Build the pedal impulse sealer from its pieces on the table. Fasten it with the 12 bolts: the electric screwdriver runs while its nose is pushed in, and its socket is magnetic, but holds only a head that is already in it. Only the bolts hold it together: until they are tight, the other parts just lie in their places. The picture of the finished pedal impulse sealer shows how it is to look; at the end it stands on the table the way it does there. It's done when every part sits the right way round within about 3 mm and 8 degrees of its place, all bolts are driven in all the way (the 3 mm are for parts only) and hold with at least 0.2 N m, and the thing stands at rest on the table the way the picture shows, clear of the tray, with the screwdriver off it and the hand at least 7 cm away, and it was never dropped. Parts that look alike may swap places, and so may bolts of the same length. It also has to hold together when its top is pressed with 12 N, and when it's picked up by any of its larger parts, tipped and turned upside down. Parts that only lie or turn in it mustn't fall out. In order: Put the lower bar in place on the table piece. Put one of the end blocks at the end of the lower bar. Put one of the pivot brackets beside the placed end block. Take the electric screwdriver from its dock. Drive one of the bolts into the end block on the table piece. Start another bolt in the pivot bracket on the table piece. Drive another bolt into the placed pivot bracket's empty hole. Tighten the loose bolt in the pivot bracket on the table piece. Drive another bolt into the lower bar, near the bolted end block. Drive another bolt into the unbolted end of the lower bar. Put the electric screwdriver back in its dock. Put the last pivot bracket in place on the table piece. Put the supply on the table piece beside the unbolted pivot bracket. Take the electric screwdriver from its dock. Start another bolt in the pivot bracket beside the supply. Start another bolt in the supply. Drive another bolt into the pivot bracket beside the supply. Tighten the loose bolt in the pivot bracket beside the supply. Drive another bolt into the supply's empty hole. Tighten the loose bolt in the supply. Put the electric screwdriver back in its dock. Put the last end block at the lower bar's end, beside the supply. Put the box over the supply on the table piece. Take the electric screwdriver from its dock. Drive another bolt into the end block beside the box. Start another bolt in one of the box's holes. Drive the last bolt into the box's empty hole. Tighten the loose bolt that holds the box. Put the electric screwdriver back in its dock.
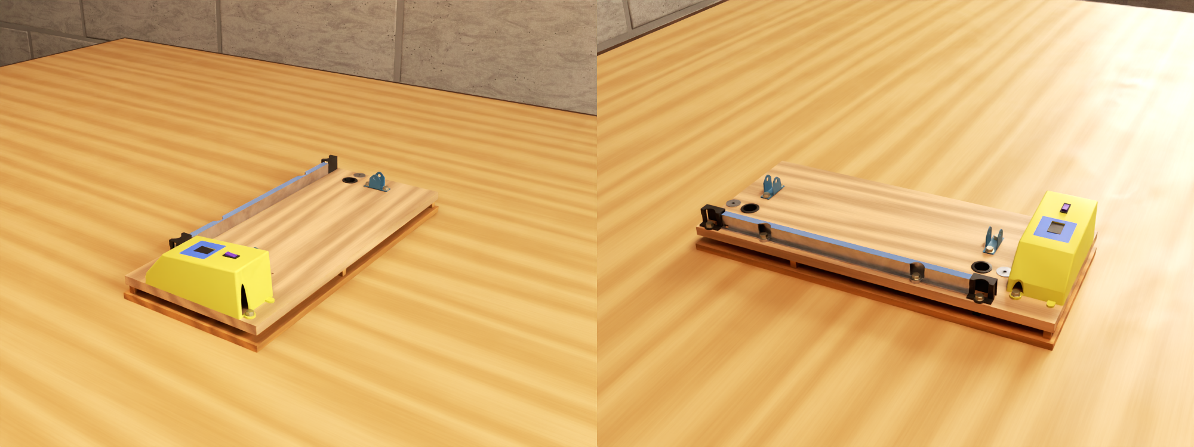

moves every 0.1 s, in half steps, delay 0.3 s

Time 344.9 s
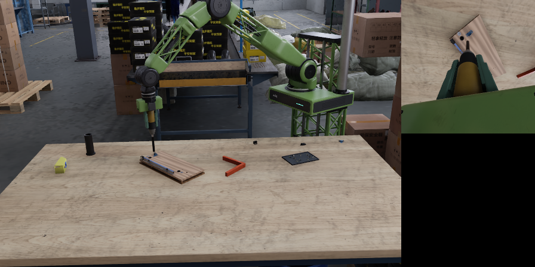C521 R439669697501600498592500539034e516533745

hold
hold
hold
hold
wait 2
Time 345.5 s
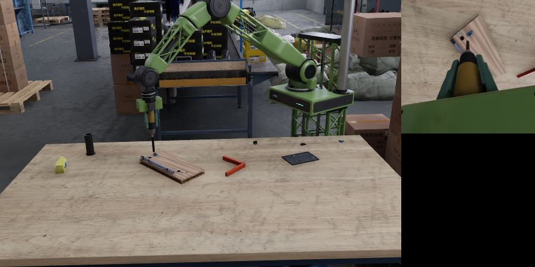C521 R439669697501600498592500539034e516533745

hold
hold
hold
hold
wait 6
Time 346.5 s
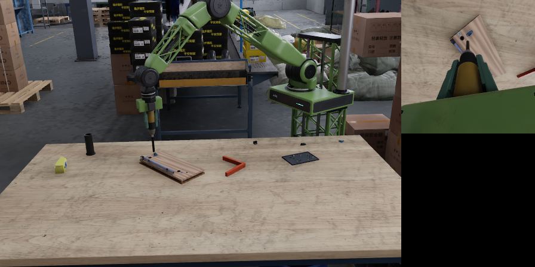C521 R439669697501600498592500539034e516533745

hold
hold
hold
hold
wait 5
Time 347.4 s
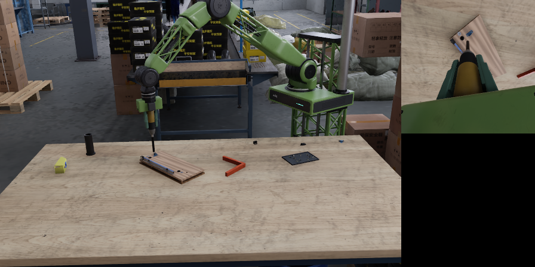C521 R439669697501600498592500539034e516533745

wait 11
R501500503
R498504506
R496508509
R494512513
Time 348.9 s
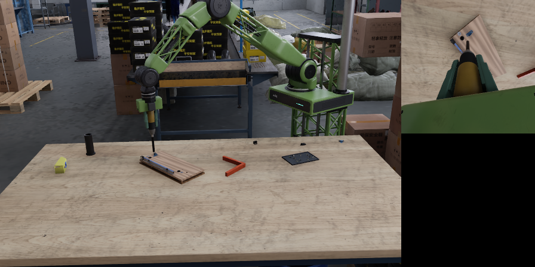C521 R439669697501600498592500539034e516533745

R494512513
R497512512
R500508510
R503506507
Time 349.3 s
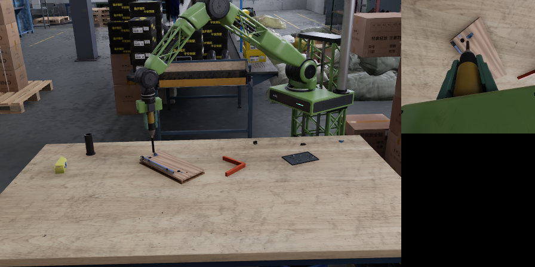C521 R438671699501600498592500539034e515535746

hold
R502500501
hold
hold
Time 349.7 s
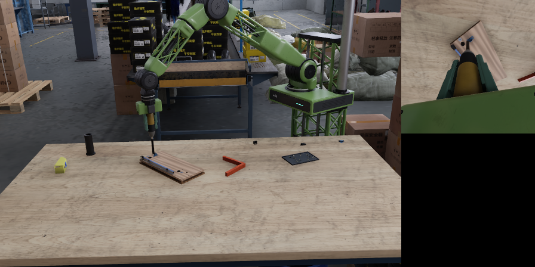C521 R438673701501600498592500539034e514535747

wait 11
R500500500
R498500499
hold
R501500498
R502502501
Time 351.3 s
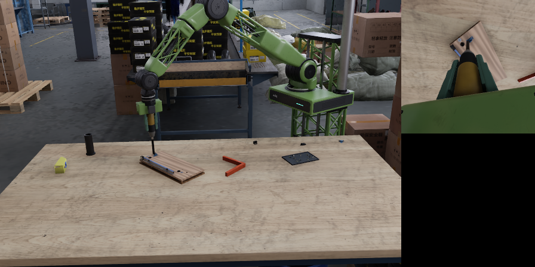C521 R438674701501600498592500539034e514535747

R500502500
R500502500
hold
R502500501
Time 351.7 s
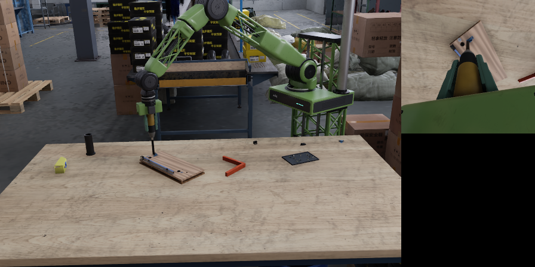C521 R438674701501600498592500539034e514536747

R500500500
R500502500
R500502500
R500502500
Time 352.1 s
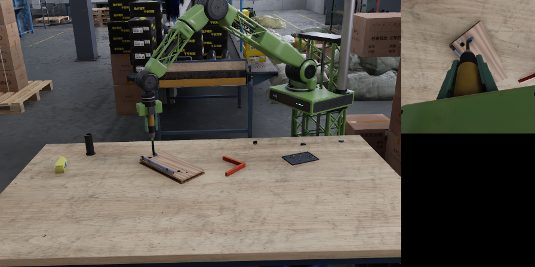C521 R439675701501600498592500539034e513536746

R500502500
R499502502
R499504502
hold
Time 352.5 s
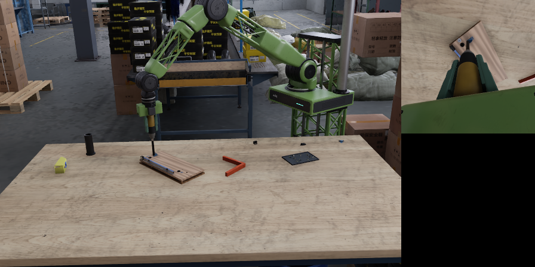C521 R438676701501600498592500539034e513536746

R500498500
hold
hold
hold
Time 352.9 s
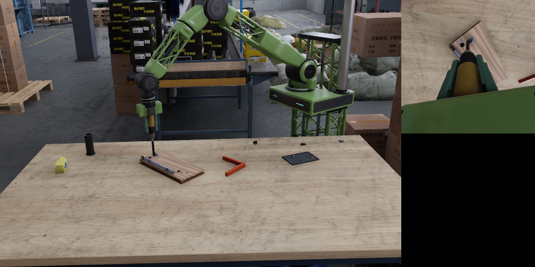C521 R438676701501600498592500539034e513536746

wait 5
R497500501
hold
hold
R501500498
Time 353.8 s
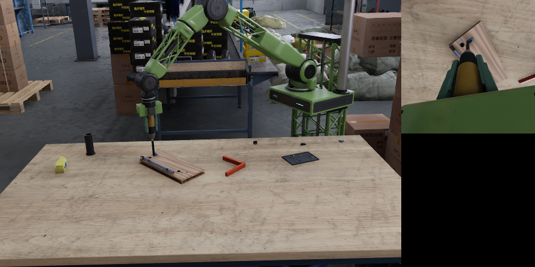C521 R438676701501600498592500539034e513536746

hold
R503500499
R503500502
hold
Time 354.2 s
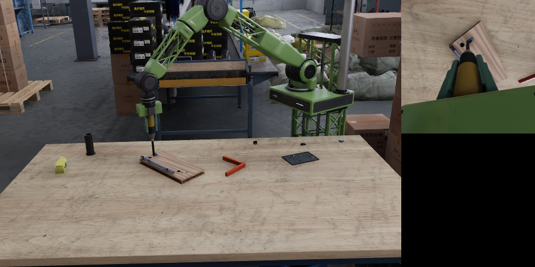C521 R438676701501600498592500539034e513536746

R501500503
R498500503
R497500501
hold
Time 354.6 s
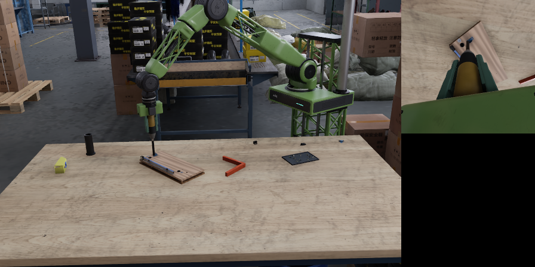C521 R439676701500600497592501539034e513536747

R498500499
R498500499
R501500498
hold
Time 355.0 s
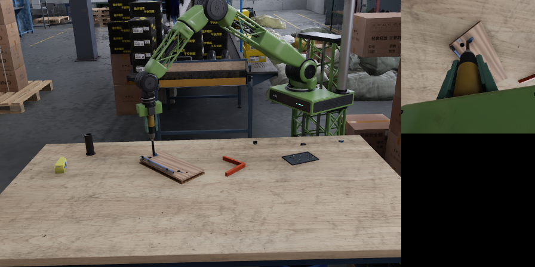C521 R438676701501600497592500539034e513536746

R502500501
hold
R500502500
R500504500
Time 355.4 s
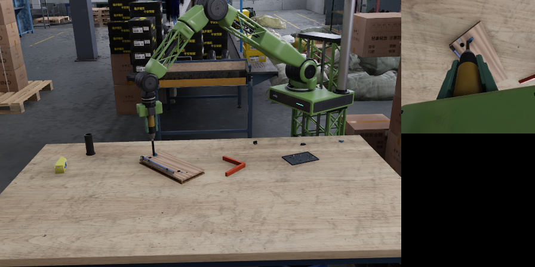C521 R439676701501600498592500539034e513536746

R500506500
R500508500
hold
R500508500
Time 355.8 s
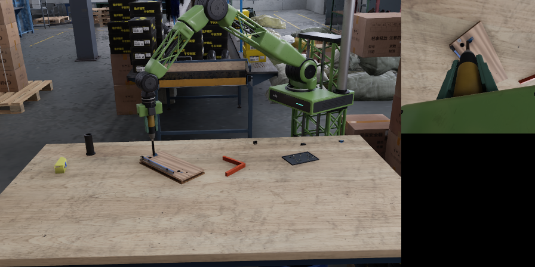C521 R439676701501600498592500539034e513536746

hold
hold
R502508501
hold
